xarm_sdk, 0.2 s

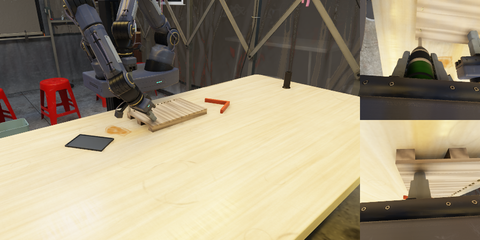R 447 -156 43, -7 61 -79, -99 -12 0, 0. L 297 -185 159, 0 0 -100, 100 3 0, 38. Base. Camera 1322 -703 477, -72 57 -40, 62 78 0
right.set_servo_cartesian([447.4, -156.4, 43.4, -179.7, 38.1, -82.7])
right.set_gripper_position(0)
left.set_servo_cartesian([296.7, -185.5, 158.5, 179.9, 0.0, 91.4])
left.set_gripper_position(291)
base.move(0.0, 0.0, 0.0)

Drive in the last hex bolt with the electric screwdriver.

right.set_servo_cartesian([447.2, -156.6, 40.6, -179.8, 37.8, -82.7])
right.set_gripper_position(1)
left.set_servo_cartesian([297.4, -184.9, 151.8, 179.8, 0.2, 91.5])
left.set_gripper_position(214)
base.move(0.0, -0.1, 0.0)
